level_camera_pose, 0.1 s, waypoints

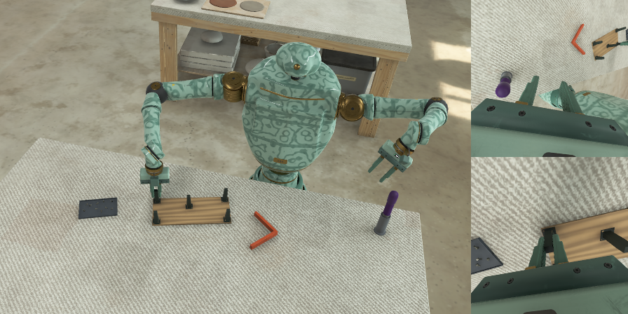R -222 1393 1390, 3 100 -5, 99 -2 10, 15. L 589 1134 1287, -46 89 -6, -78 -37 51, 42. Base. Camera 1441, 5 65 76, 100 -7 0
R444848597503600495599498510015 L647784572454589494422463551042 B500500500

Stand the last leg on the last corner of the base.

R444849597503600495599498510000 L647784572454588495423462552042 B501500500
